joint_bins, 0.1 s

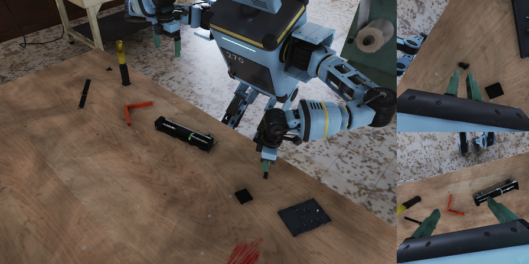R joints 127 43 -62 121 -68 115 -96, 387 -191 305, 0 0 -100, 0 100 0, 110. L joints 118 73 -99 122 83 -81 -13, 416 352 57, -1 0 -100, 88 47 -1, 18. Torso joints 359. Base. Camera 1092 660 879, -53 -50 -68, -70 72 1

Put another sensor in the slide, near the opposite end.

128 128 128 128 128 128 128 255 126 128 127 127 126 130 128 42 128 128 128 128
